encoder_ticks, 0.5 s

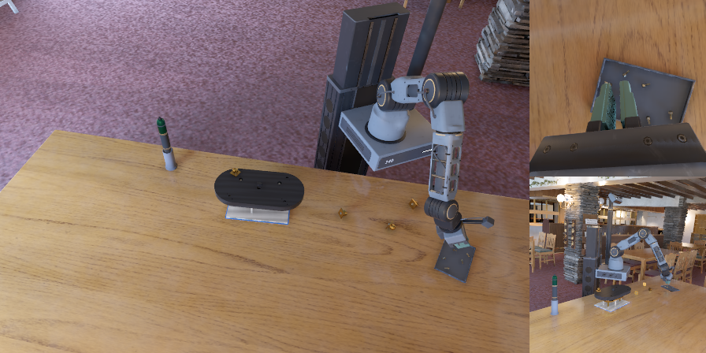R joints 15 46 103 65 41 -130, 555 -14 56, 30 53 -79, 87 -49 0, 10. Torso joints 480. Base. Camera 969 -854 1088, -63 25 -73, 35 94 1
2214,2570,3222,2786,2509,568,10,480,0,0,2048

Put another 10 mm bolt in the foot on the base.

2216,2598,3208,2792,2510,543,10,480,0,0,2048
